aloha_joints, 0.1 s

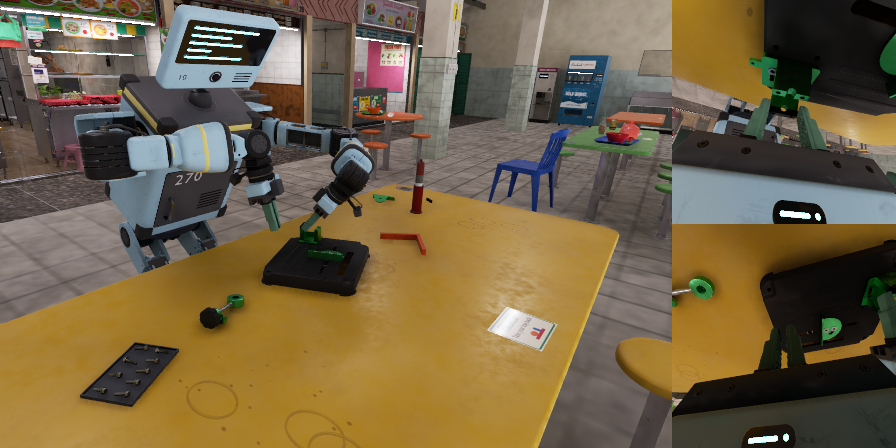R joints 129 30 -93 108 -96 80 -125, 516 -72 153, 23 11 -97, -42 91 0, 9. L joints 117 31 -95 84 125 -92 -105, 460 119 88, -58 -27 -77, 42 -91 1, 38. Torso joints 347. Base. Camera 1244 -763 529, -57 74 -35, 79 62 3
[2.034, 0.548, -1.657, 1.464, 2.189, -1.600, -1.826, 0.35, 2.245, 0.516, -1.617, 1.888, -1.671, 1.399, -2.184, 0.08, 0.347, 0.000, 0.000, 0.000]

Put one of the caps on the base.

[2.033, 0.547, -1.658, 1.464, 2.188, -1.599, -1.827, 0.49, 2.245, 0.516, -1.617, 1.888, -1.672, 1.399, -2.184, 0.09, 0.347, 0.000, 0.000, 0.000]
